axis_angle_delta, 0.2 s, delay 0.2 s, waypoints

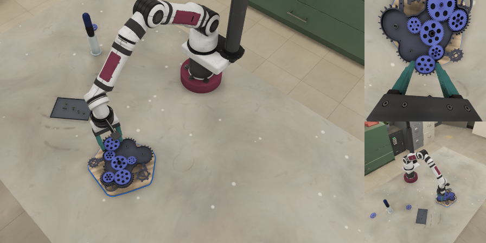R 471 -1 51, 0 -1 -100, 96 -29 0, 55. Camera 731 574 1024, -42 -39 -82, -68 73 0

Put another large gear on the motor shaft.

position: -0.1 -0.2 -0.2; rotation: 0.74 0.67 -0.02 0.5; gripper: 5.1
